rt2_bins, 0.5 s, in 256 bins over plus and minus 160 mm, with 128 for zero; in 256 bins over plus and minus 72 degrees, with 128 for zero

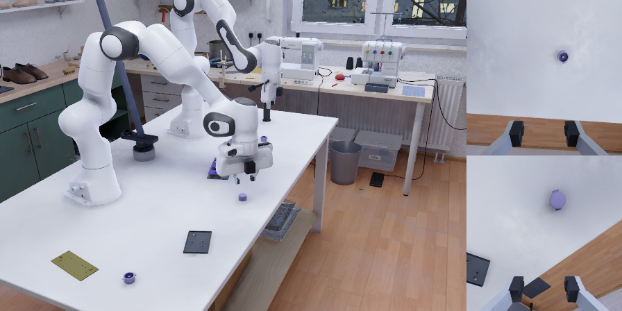R 620 -248 892, -1 0 -100, 68 73 -1, 46. L 492 342 973, 0 -1 -100, -8 100 -1, 46. Camera 1158 -1452 1587, -40 82 -42, 90 42 -2

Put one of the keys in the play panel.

0 134 130 101 128 128 118 108 103 157 57 129 128 131 108
